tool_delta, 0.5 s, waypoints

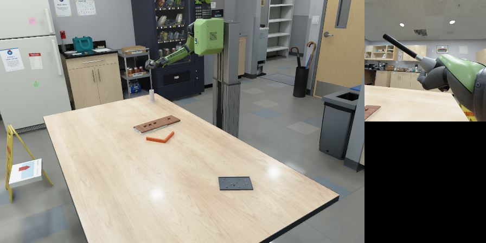R -289 487 2193, -24 50 -83, -67 -70 -23, 0, tips 35 62 103, 20 36 70, 5 35 69, -9 32 64. Base. Camera 778, -2 40 92, 100 4 0

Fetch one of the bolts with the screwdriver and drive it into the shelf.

R502501499501503505500t499503498i500509487m499509486r500512488
